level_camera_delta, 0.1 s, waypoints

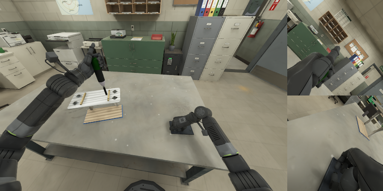R 220 615 339, 0 100 7, -100 -1 2, 3, tips 17 34 106, 18 60 108, 7 43 74, -10 40 66, -21 40 59. L -177 164 472, 90 -8 43, 44 13 -89, 0, tips 65 -95 80, 22 -42 77, 5 -39 77, -11 -36 75, -29 -44 76. Base. Head 7 38. Camera 1376, 0 65 76, 100 1 0

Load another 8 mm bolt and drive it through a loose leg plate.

R500504501500500500501t500501500i500500500m500500500r500500500l500500500 L500499499500500500501t499499500i500500495m500499494r500499496l500501498 B500500500 E502500
